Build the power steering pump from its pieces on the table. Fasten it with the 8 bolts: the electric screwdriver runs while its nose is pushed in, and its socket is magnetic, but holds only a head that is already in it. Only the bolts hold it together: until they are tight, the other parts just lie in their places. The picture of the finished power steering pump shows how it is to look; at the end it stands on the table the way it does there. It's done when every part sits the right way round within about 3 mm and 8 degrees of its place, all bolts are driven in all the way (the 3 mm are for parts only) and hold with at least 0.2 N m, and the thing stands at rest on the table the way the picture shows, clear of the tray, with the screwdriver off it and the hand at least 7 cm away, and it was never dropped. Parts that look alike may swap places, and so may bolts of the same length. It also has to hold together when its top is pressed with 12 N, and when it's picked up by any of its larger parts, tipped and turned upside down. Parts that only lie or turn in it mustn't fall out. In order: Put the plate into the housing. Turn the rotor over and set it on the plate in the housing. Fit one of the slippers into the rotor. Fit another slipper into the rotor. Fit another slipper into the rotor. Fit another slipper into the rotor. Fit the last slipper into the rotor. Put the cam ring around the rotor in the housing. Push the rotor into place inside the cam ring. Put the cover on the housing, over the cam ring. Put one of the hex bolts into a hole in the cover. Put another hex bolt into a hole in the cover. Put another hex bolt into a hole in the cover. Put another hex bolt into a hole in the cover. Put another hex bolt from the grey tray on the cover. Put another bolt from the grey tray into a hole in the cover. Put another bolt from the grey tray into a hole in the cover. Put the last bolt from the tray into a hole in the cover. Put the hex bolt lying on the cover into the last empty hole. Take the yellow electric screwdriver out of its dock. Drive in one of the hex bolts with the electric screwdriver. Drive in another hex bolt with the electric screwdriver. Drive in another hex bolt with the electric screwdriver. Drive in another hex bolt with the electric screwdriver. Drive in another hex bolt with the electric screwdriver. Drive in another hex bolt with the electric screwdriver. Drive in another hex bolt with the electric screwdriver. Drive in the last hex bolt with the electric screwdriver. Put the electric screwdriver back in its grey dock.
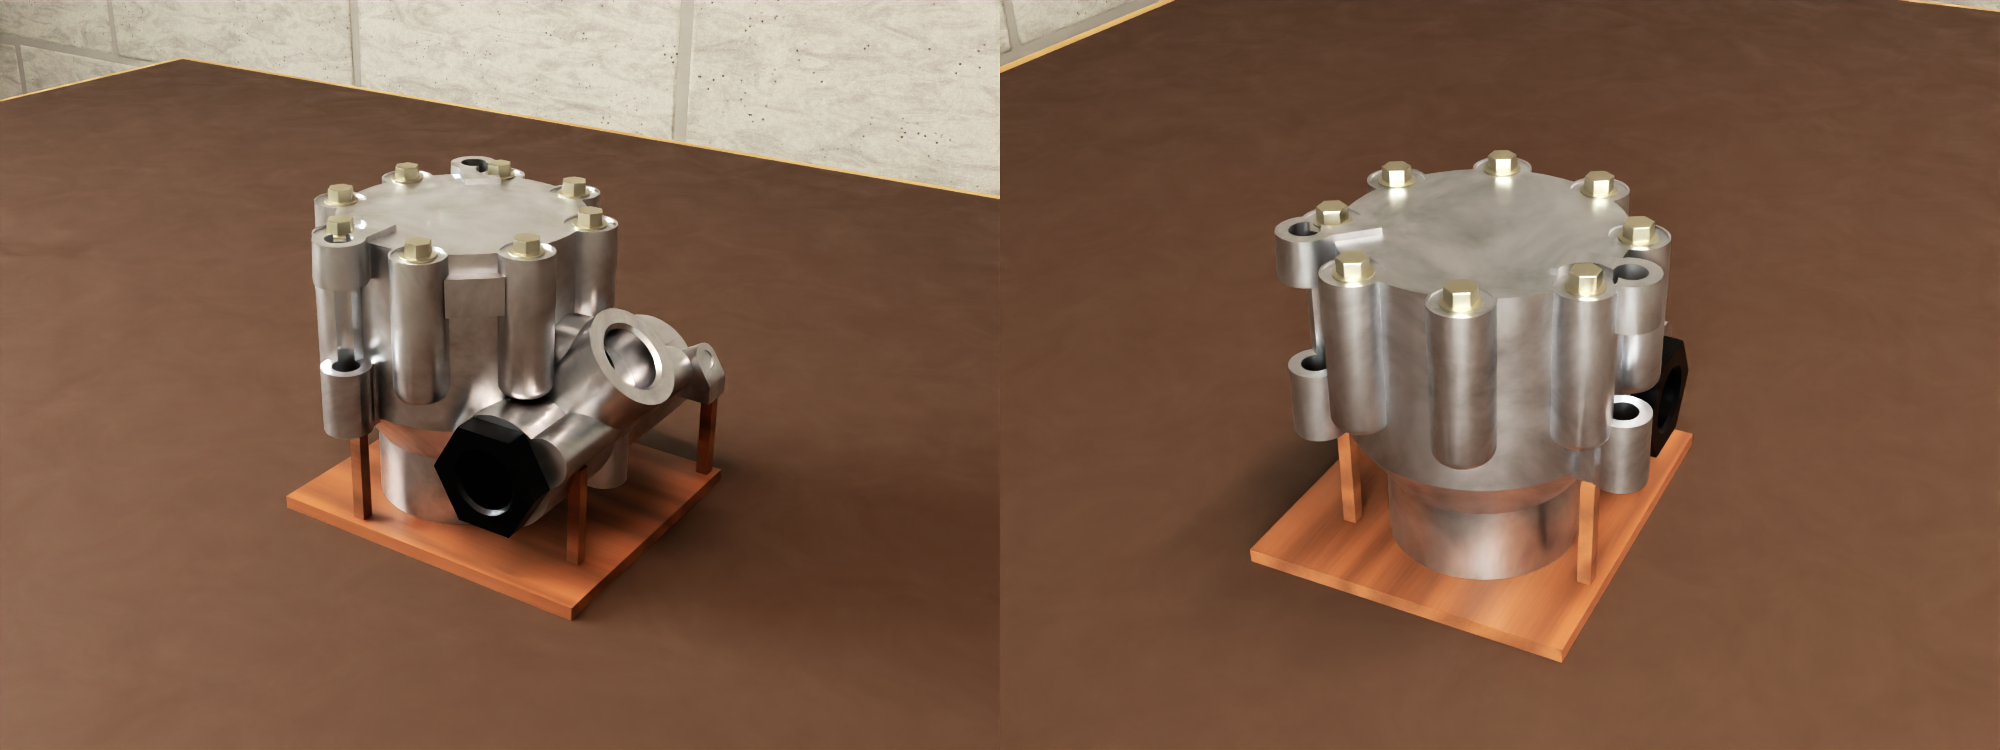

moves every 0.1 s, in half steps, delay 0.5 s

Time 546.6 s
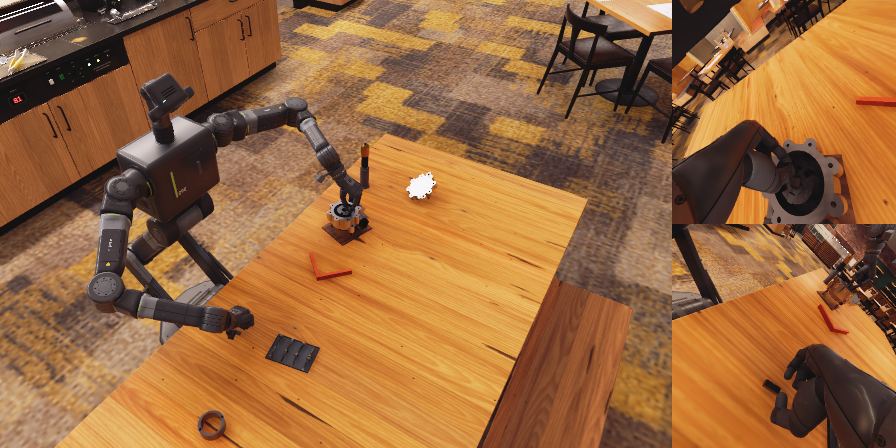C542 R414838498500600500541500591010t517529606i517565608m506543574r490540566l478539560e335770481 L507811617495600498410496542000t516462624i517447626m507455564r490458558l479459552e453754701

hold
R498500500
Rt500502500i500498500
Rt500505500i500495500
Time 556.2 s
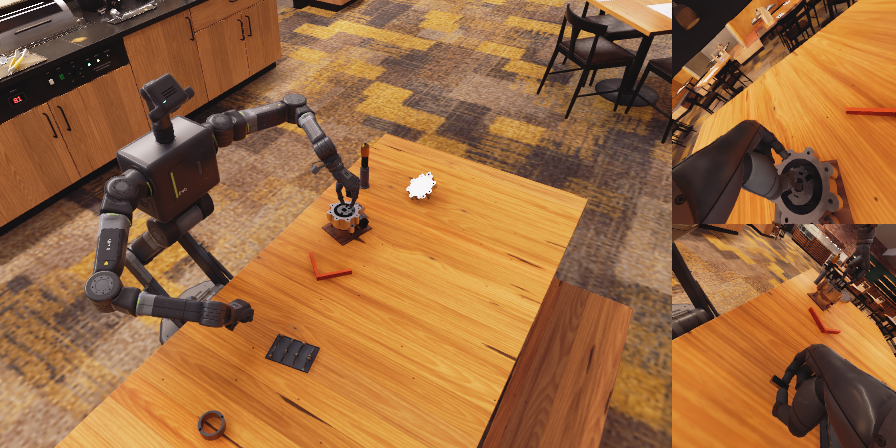C542 R415829500494600507550497587001t518535606i519556608m506545563r490543556l478542551e335766480 L502799613499600496416501555010t516471624i515436626m507456570r490460565l479461559e452750702

R509482522517528519500 L454476460491538488500
R509482522517530521500 L456486460490538490500
R509482522517530521500 L456494460490538490500
R507482524517528519500 L456498460490538490500
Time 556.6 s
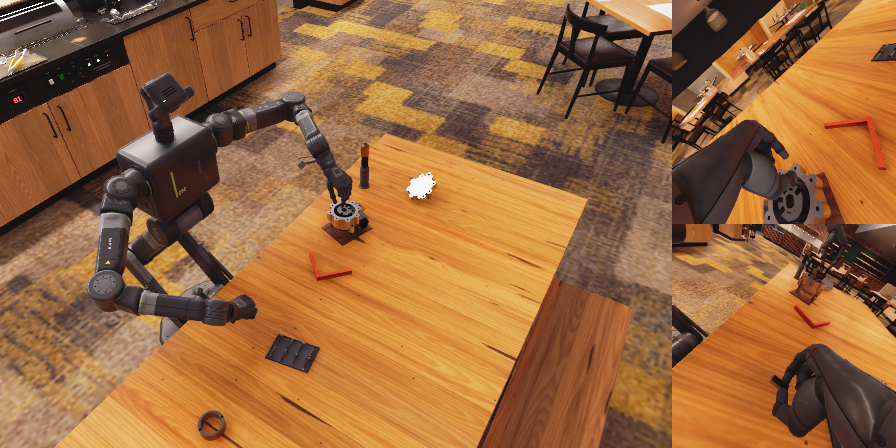C542 R417826506484597521566495575001t518535606i519556608m506545563r490543556l478542551e336767481 L494793605506599490433511573010t516471624i515435626m506456573r490459566l479461559e452749703

R507482524517528519500e498494498 L454500458491538488500
R505484524517528519500 L456498458491538488500
R505484522517530519500 L456500460491540488500
R505484522517530519500 L456498462493538488500
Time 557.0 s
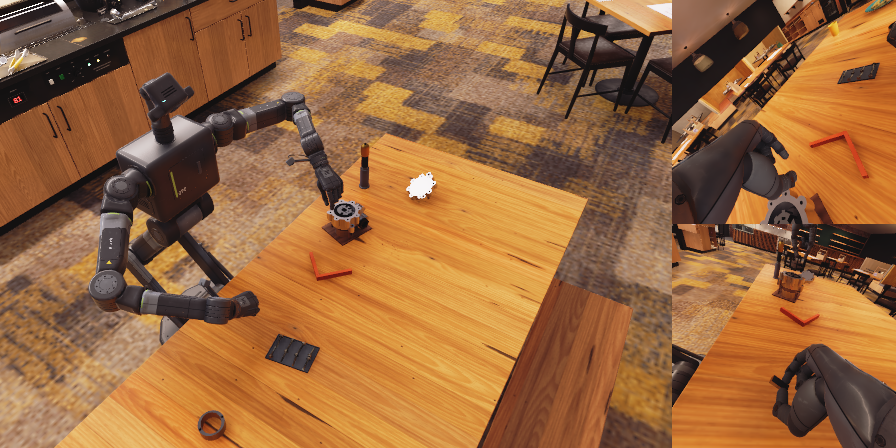C542 R418823511476590536580497560001t518535606i519556608m506545563r490543556l478542551e337767481 L486789597510598482455521587010t516471624i515435626m506456574r490459566l479461559e452750703

R507484524519530519500 L454500460493538488500
R509484524519528519500 L454498458490538490500
R507484524517528519500 L458500458490538490500
R505482524517528519500 L460500460491538488500
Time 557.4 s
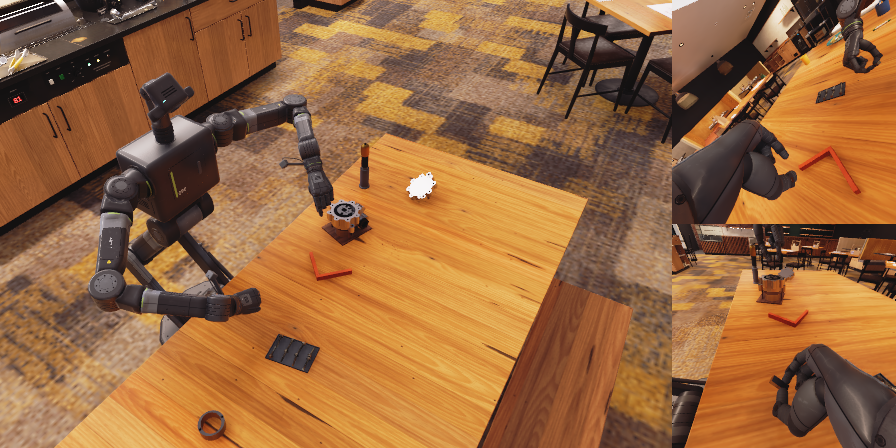C542 R420820516474582551590502543001t518535606i519556608m506545563r490543556l478542551e336766481 L478790588512596473481529594010t516471624i515435626m506456574r490459566l479461559e453751700

R505482524517528519500 L456500460491538488500
R503484524515526517500e490488496 L456500460491538488500e518514465
R503486522513524517500 L458498460491538488500
R503488518511520513500 L460498462493538488500
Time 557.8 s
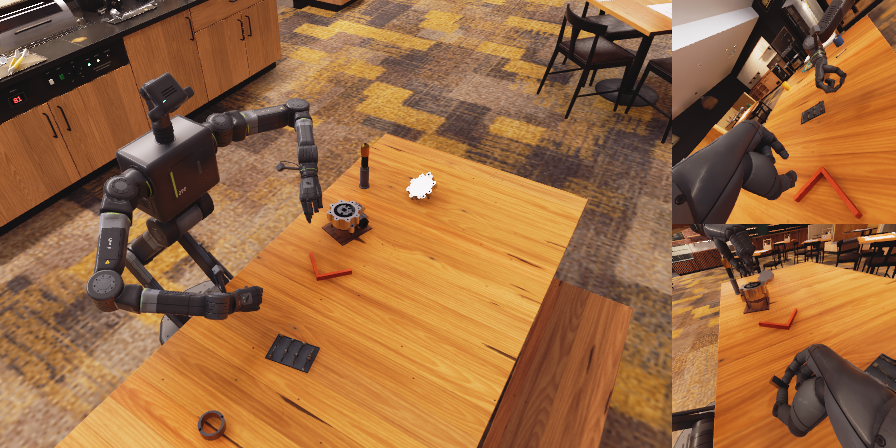C542 R422816521475571565596510526001t518535606i519556608m506545563r490543556l478542551e335766480 L469790580512593465508534594010t516471624i515435626m506456574r490459566l479461559e456754696

R503490514510516510500 L458500462492538490500
R500494508506510506500 L456500460491540488500
L456500458491540488500
R498498502502502500500 L458500458491538488500
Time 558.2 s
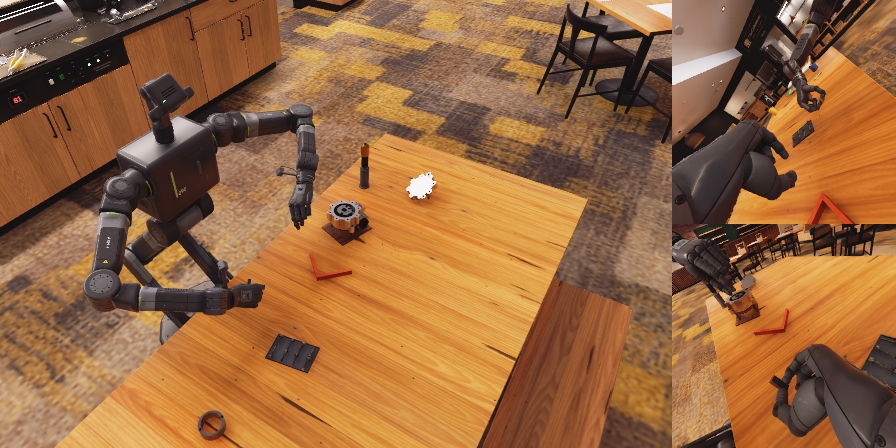C542 R423813526480561577597521510001t518535606i519556608m506545563r490543556l478542551e333764480 L461790571509590456535538586010t516471624i515435626m506456574r490459566l479461559e460757689

L460500458491538488500
R500498502500500500500 L460498460491538488500e511518438
L460496460493538488500
L458496460493538488500
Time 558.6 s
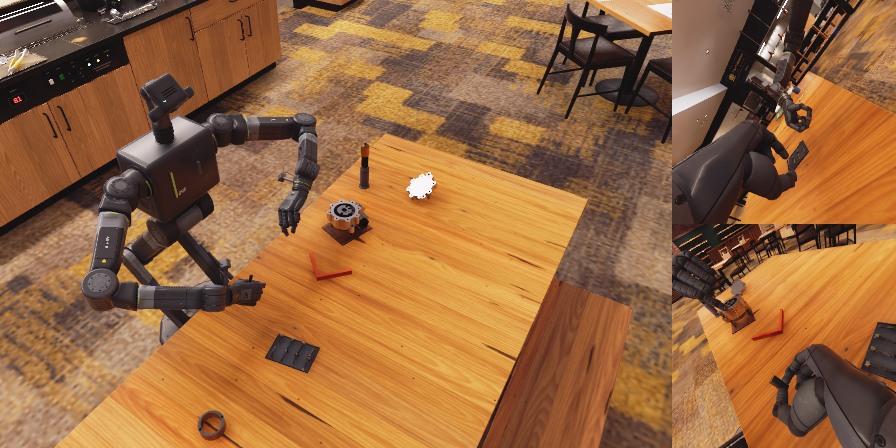C542 R424812528483556581597525503001t518535606i519556608m506545563r490543556l478542551e332764479 L453790563504586450559539571010t516471624i515435626m506456574r490459566l479461559e463762679

L458498460493538488500
L458498460491538488500
L460498460490538490500
L458498458490538490500e499504426
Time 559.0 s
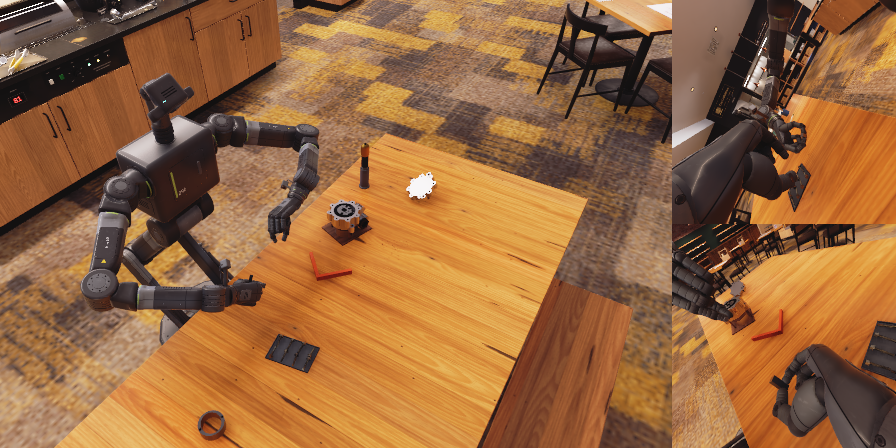C542 R424812528483556581597525503001t518535606i519556608m506545563r490543556l478542551e333764480 L445790555497583445578537551010t516471624i515435626m506456574r490459566l479461559e465766667

Rt499506497 L460498460493536488500
L462512458492530490500
R498496502 L466532454494522492500
L474544457498512496500
